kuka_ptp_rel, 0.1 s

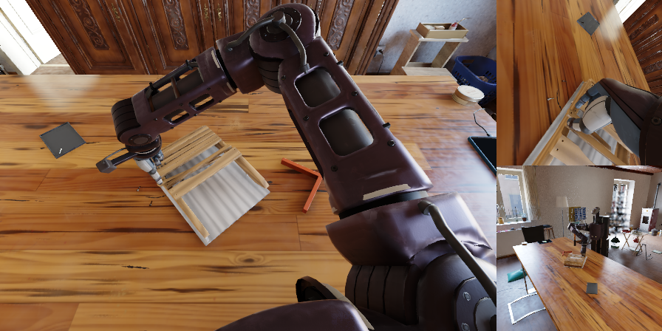R joints 104 12 -117 97 81 -56 70, 483 56 103, -27 -9 -96, 90 32 -28, 12, tips 13 22 105, 13 56 105, 5 36 62, -8 34 55, -18 33 50. Torso joints 594. Base. Head -24 53. Camera 119 -31 547, 55 -24 -80, -41 -91 0

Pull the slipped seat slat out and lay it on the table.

; hold
